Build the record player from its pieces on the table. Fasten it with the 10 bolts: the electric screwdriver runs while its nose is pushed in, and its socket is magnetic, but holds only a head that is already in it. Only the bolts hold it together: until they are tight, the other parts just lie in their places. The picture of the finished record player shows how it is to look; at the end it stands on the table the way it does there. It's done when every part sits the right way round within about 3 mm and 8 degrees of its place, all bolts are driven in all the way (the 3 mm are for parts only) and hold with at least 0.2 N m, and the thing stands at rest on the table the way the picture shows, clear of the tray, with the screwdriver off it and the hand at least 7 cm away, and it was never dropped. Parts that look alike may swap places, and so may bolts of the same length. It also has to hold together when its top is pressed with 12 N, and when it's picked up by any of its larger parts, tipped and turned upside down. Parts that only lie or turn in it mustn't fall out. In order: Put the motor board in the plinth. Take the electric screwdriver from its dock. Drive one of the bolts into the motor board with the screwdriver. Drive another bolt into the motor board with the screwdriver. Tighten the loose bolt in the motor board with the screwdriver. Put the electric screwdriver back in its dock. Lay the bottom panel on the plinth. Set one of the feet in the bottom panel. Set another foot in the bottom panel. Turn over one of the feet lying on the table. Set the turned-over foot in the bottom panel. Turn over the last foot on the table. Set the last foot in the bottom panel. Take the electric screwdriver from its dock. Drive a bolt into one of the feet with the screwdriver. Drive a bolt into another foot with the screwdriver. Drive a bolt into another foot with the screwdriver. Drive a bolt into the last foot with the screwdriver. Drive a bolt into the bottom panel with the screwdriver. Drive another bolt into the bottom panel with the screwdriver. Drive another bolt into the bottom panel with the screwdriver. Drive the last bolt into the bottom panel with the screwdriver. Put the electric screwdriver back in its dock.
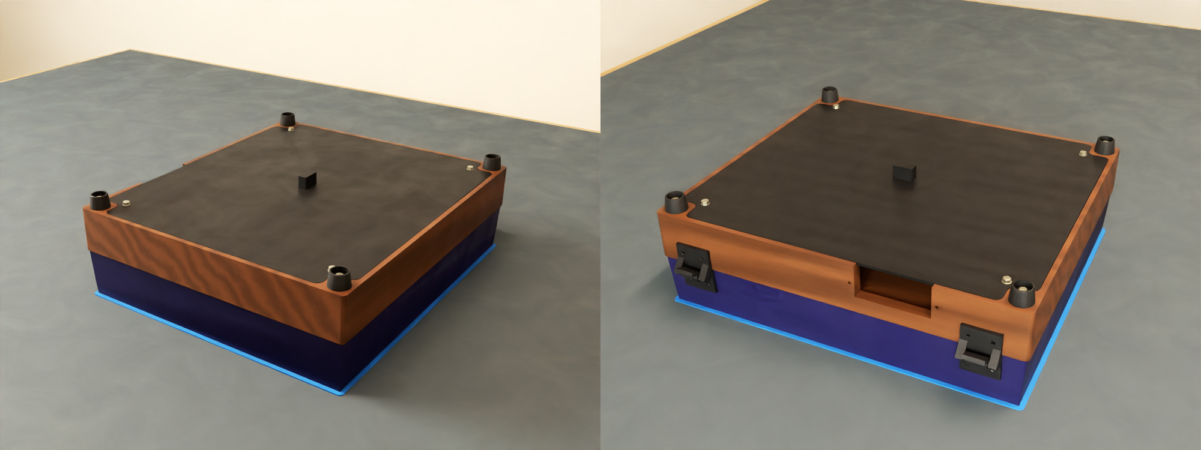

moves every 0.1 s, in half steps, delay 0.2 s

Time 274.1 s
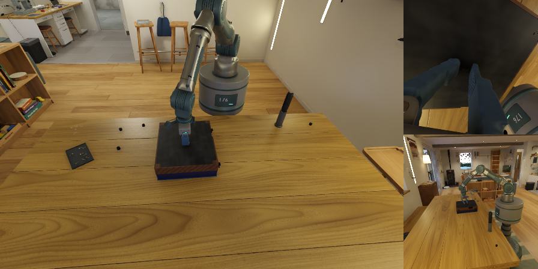C541 R485652415498597524491476597024e513527468

R476460521500512500500
R457460536500520500500
R442468549498528501500
R433474561498534501500
R430482566497536500500
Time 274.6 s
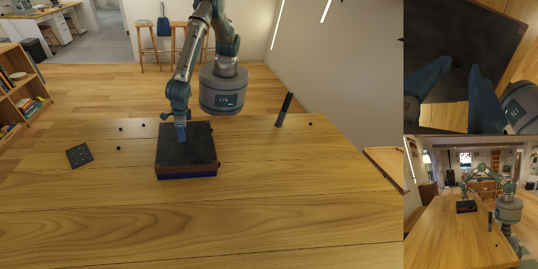C541 R479644420500597523501477597040e509521474

R425490567498538501500
R423498564498538501500
R423506564498538501500
R423512564498536501500
R426520564498536501500
